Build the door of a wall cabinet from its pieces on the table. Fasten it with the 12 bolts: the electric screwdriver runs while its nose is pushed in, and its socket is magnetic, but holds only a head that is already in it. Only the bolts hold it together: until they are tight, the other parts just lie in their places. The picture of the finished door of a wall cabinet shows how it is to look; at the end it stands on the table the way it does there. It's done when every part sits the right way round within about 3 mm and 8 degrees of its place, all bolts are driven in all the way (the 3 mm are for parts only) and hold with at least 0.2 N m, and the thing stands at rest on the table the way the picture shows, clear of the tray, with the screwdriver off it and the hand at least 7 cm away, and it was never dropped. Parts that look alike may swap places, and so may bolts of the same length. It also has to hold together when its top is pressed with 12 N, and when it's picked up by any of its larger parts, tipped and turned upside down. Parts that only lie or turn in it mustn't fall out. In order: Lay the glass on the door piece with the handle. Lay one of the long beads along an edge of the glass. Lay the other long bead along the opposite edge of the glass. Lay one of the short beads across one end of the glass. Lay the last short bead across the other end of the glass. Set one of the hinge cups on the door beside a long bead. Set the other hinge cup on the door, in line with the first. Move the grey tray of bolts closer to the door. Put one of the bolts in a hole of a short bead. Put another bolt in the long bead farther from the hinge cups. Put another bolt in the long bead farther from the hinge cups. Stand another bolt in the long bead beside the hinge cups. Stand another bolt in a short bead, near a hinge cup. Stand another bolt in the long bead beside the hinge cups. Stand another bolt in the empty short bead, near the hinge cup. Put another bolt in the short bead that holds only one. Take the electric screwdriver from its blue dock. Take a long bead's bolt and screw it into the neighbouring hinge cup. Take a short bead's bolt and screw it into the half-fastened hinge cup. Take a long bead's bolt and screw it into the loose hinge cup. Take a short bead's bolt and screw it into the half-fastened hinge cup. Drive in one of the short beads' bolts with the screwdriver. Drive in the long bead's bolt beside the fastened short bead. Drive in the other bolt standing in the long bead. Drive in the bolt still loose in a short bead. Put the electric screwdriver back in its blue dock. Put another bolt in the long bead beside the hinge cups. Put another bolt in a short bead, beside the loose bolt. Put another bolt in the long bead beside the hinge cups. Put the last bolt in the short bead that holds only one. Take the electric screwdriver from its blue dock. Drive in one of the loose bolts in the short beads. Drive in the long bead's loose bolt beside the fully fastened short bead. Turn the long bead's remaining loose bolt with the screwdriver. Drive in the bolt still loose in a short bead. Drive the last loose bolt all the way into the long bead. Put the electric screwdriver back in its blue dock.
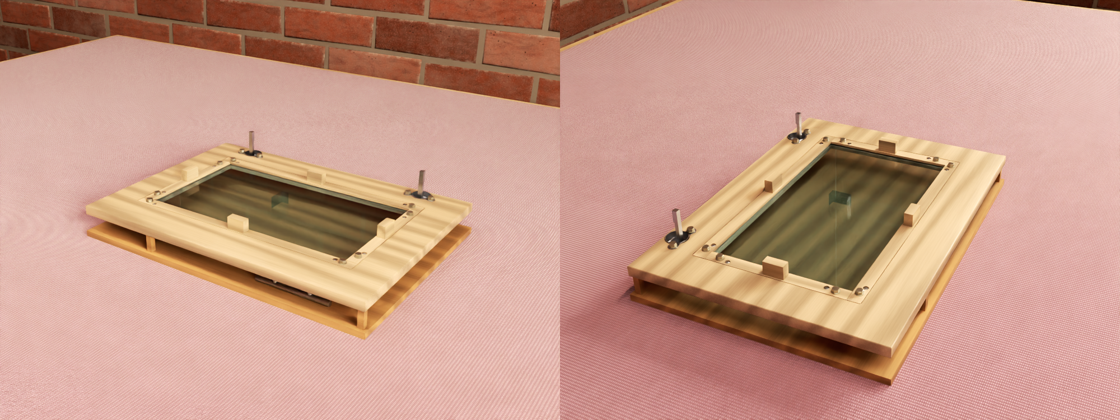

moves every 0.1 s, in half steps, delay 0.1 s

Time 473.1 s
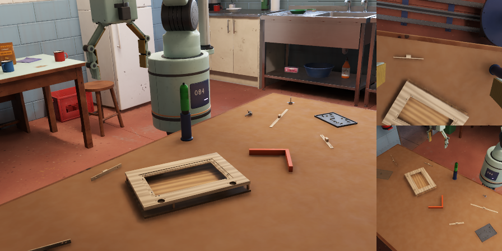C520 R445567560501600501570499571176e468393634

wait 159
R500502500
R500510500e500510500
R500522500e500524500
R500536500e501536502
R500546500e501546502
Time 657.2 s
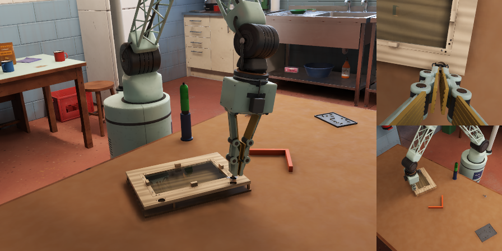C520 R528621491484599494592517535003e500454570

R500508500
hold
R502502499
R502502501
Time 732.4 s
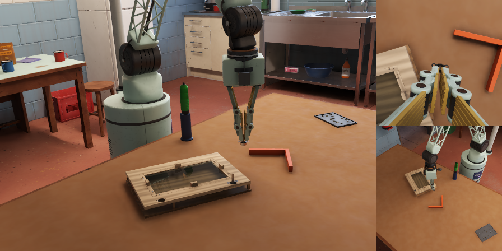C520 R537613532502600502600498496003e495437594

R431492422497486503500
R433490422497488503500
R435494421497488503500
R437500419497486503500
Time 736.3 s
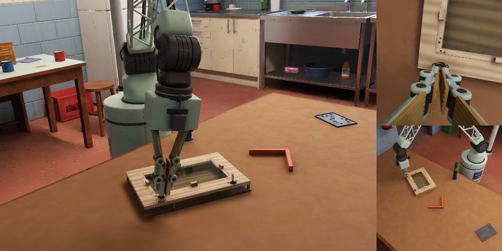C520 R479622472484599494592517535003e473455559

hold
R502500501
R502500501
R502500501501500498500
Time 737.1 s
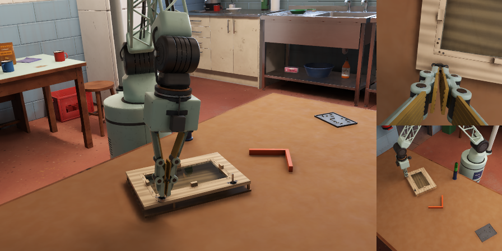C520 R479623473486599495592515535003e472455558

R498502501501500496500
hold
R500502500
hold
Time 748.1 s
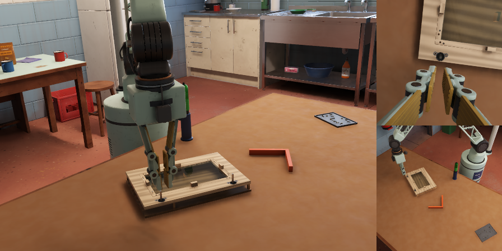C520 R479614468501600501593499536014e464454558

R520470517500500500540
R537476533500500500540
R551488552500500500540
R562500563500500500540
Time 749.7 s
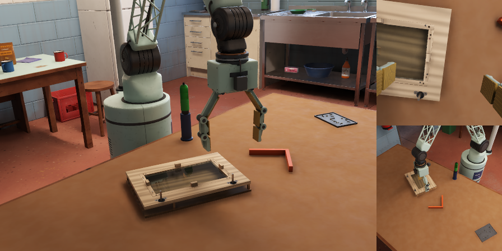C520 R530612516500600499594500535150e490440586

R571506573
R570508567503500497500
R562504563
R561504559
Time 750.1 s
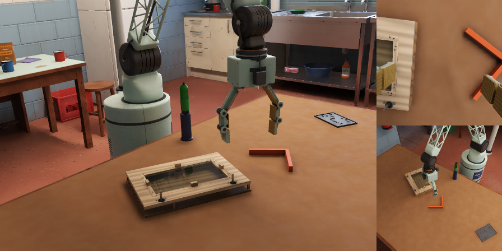C520 R546613533499600499594501534150e501438595

R569504563
R573506564
R570504563
R569504563
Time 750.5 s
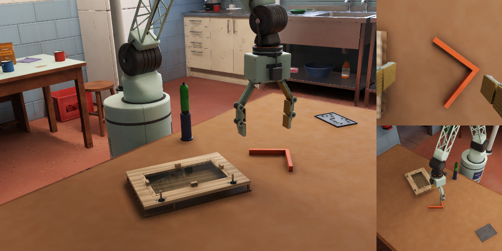C520 R559614545499600499594501534150e507438600

R569504565
R571508565
R571508565503502497500
R572508567
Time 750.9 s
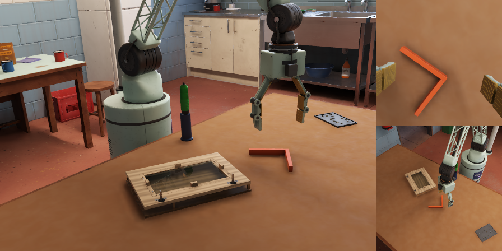C520 R574615559499600499594501534150e516439607

R572504567
R572506567
R570506567
R568506568
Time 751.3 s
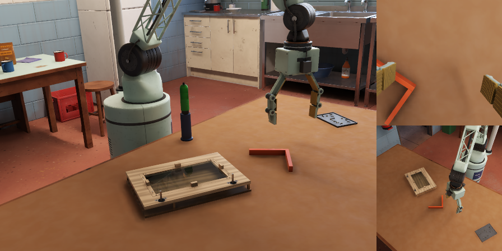C520 R591616575499600499594501533150e527441617

R568506568
R570504567
R572502569
R573504570
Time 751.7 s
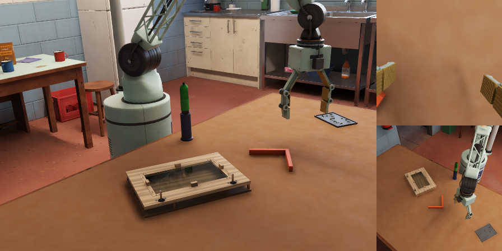C520 R604617588499600499594501533150e534443622

R575506570
R572508569
R571506565
R571506565
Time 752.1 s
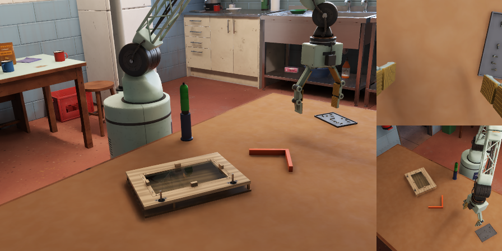C520 R621618604499600499594501533150e545449633

R572506567
R570504569
R572508569501502498500
R565510560
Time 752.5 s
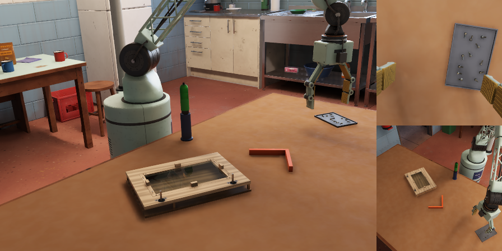C520 R637620619499600499595502533150e554454641

R558514550
R541514534
R522512517
R507508504
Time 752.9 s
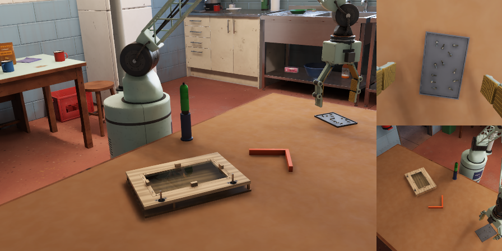C520 R646622627498600499595502532150e560459645

hold
hold
R499500498501500498500
hold
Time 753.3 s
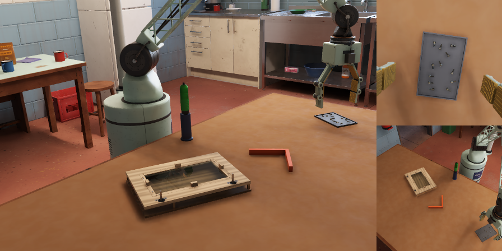C520 R646623627500600500595500533150e560459645

hold
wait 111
R500502500500500500466
R502506499
R502514501
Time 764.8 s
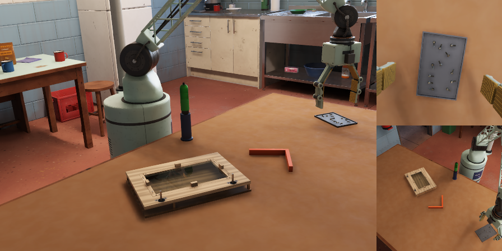C520 R646623627500600500595500532150e560459644

R503528503
R504538505
R501542502
R498536501
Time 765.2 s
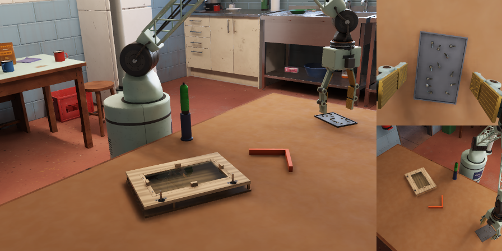C520 R647628627500600500595500532116e563462644

R498528501
R498522501
R498516501
R500510500
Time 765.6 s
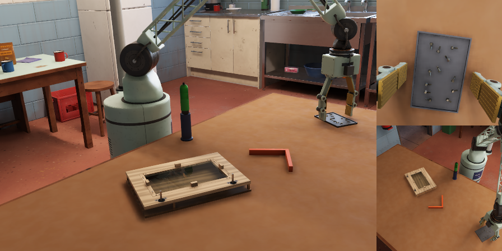C520 R646635627500600500595500532116e566465644

hold
hold
hold
hold
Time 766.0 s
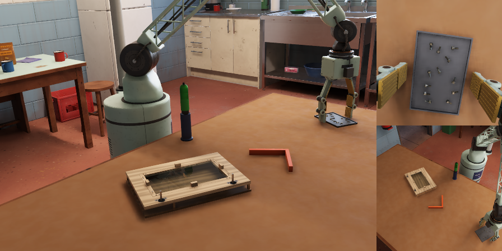C520 R646636628500600500595500532116e566466644

hold
R500500500500500500468
hold
hold
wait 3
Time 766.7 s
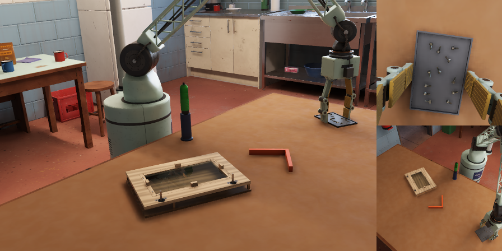C520 R646636627500600500595500533096e566466644

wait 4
R500500500
hold
hold
hold
R500498500
R500490500
R499480498500498500500
R492468494500492500500
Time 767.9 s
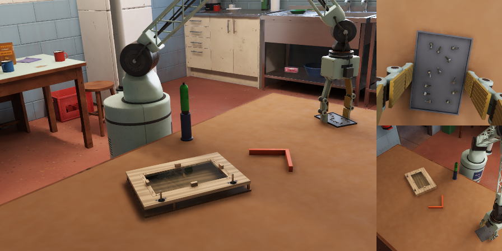C520 R646636627500600500595500533095e565465644

R483460486500486500500
R472470477500478500500
R464484469500470500500
R456498465500466500500
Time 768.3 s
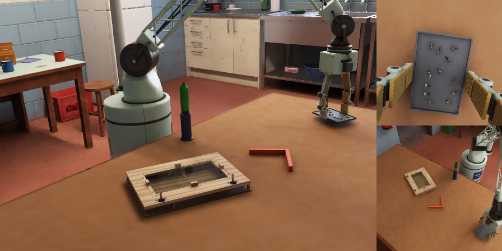C520 R642630624501600500589499545095e560460641

R453496466501466502500
R453494466499464502500
R453496466499464504500
R453498466499466502500
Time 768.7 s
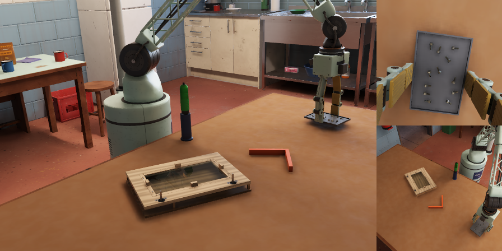C520 R632631617501600501573499568095e555456637

R454496463501466502500
R454492465501466502500
R456492465499464502500
R456494469499464502500
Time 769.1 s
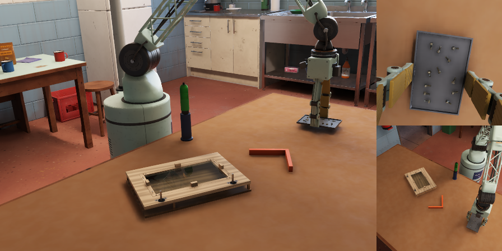C520 R623631610501600501555498583095e552454633

R456496469499466502500
R457496469499466502500
R461496468498466501500
R457496469501466502500
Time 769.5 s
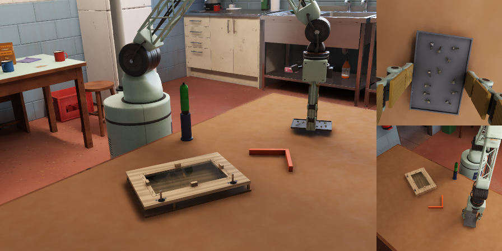C520 R614631604500600501530499595095e547452628

R456496469501466502500
R455496467499466502500
R454494465498466501500
R456494465499466502500
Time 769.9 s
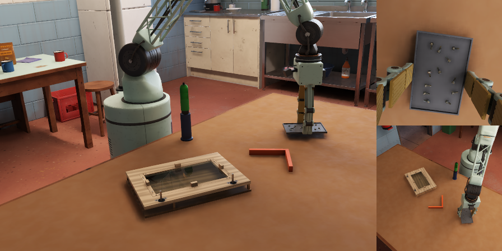C520 R603632596500600501501499600095e541449622

R456496465501466502500
R461502468499468502500
R463506473499472502500
R474510483499480502500
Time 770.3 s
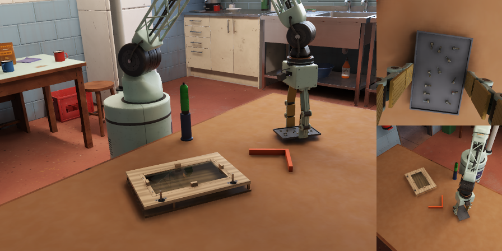C520 R595632590500600502478498597095e538448618

R486512489500490500500
R495510497500496500500
R498504499
R500500500
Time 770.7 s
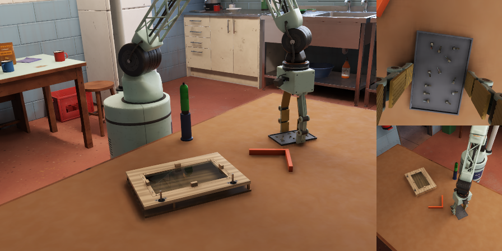C520 R591636587500600502468498595095e538449615

hold
hold
hold
hold
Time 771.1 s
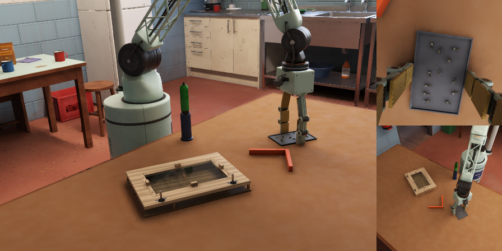C520 R591636587500600501468499595095e538449616

hold
hold
hold
R500504500502500499520
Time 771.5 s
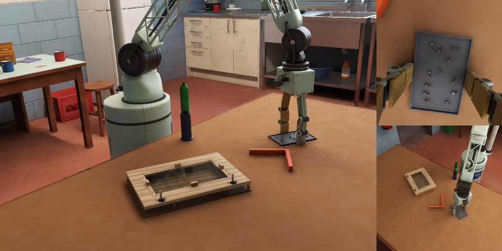C520 R591636587500600501468499595095e539450616

hold
hold
R500502500
hold
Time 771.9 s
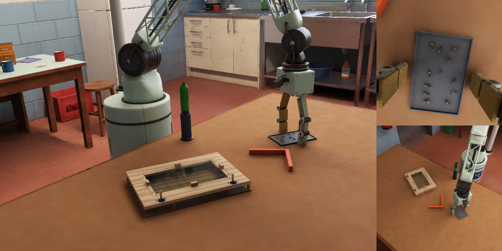C520 R591637587500600501468499595116e539450615

hold
hold
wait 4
R500498500500500500534
R500492500
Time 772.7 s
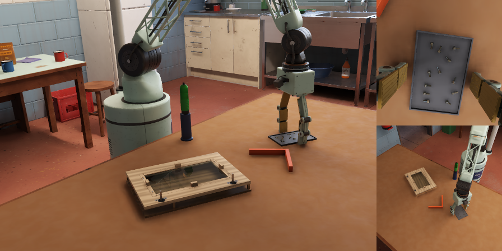C520 R591637587500600502468499595116e539450615

R500484500
R502470499
R504460499
R504454501
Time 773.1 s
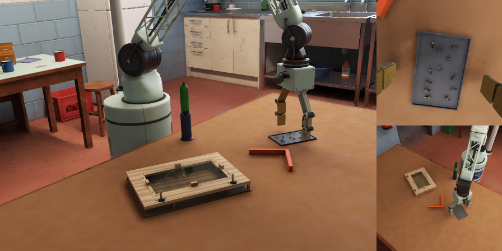C520 R592630587500600501468499595150e535446617

R505456503
R503466503
R501480502
hold
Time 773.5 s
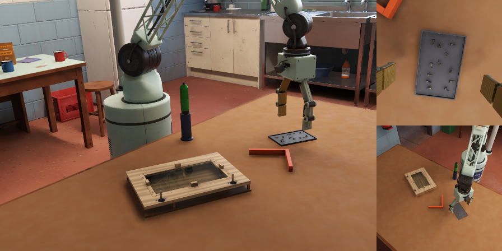C520 R592624587500600501468499595150e531443620

hold
hold
hold
hold
hold
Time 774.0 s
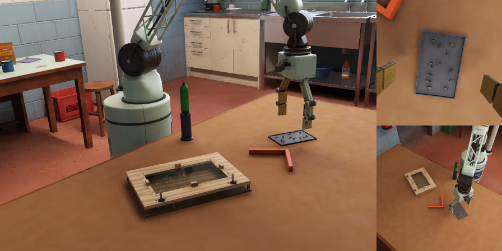C520 R592623587500600501468499595150e531443620

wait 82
R500498500
R500494500498498501500
R500492500495496504460
R499492502490492507460
R497494503484488509460
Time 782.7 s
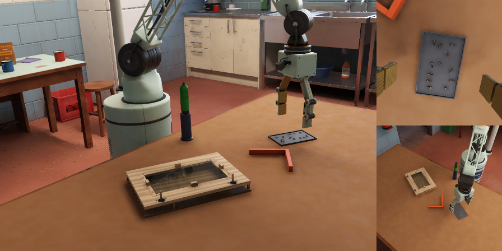C520 R592622587498600499466500594139e531442621

R493498504479484512460
R492504502473482516460
R494508502473482516460
R494506502473480516460
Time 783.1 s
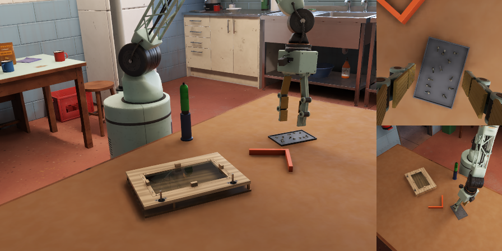C520 R590622588489598481453512587074e536443630

R493504504472480519460
R495504506473482521460
R495506504473482522465
R494506502473482522500
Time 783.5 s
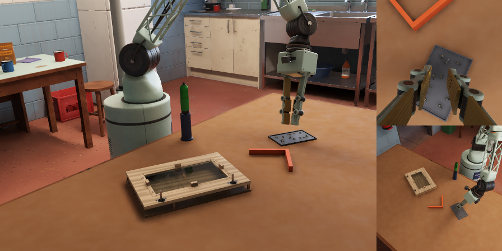C520 R589623588480590462439519577016e544446638

R492506502475482522500
R492506502476484524500
R494506502476484524500
R495506504476486524500
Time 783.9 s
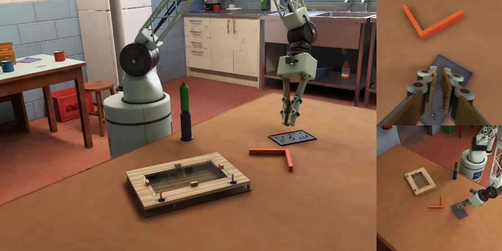C520 R587624589473579445427520565010e554453646

R493506504476486526500
R495506504476486526500
R495506504477486528500
R495506506477488528500
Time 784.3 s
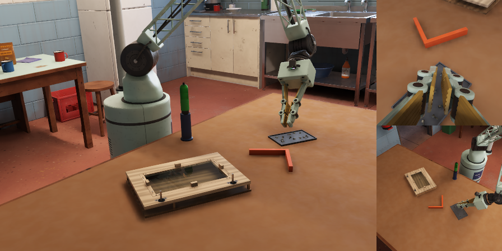C520 R586625589466563430417515554010e565463653

R495506506477490528500
R493506504477490530500
R495508504479490529500
R495512504481492526500
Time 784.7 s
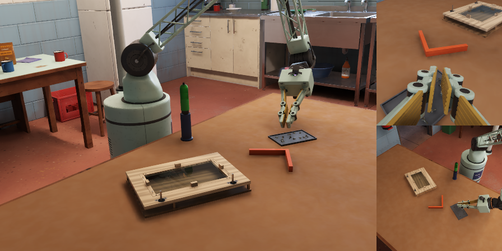C520 R585626590461545420411505546010e577476660

R495522504483494520500
R497530503487496514500
R496526501
R498518499
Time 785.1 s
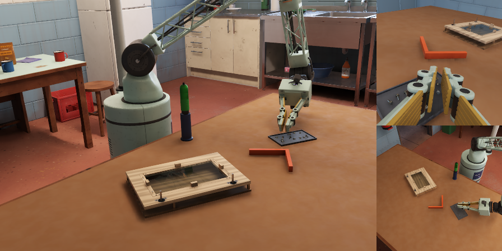C520 R584631591459534415410499543010e584487663

R499510498
hold
hold
hold
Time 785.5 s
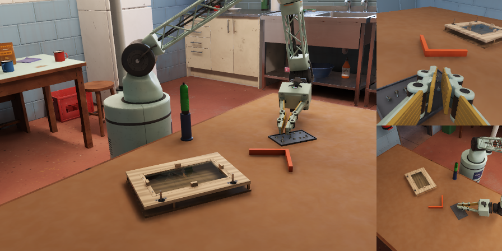C520 R584633590459534415410499543010e586490663

hold
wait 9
R501500502
R499502504
R499506504
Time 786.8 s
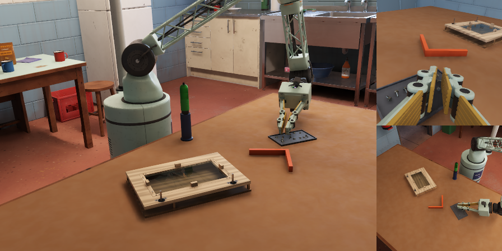C520 R584633591459534415410499543010e586490663

R502510506
R501510504
R499510502
hold
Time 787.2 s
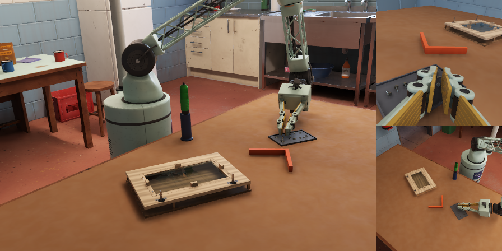C520 R584635592459533415410499543010e587491664

R500504500
R500504500
hold
R500502500
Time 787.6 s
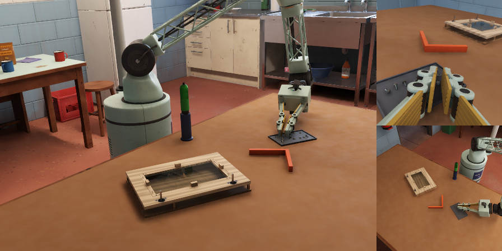C520 R584636592459534415410499543010e587492664

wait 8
R502502499
hold
hold
hold
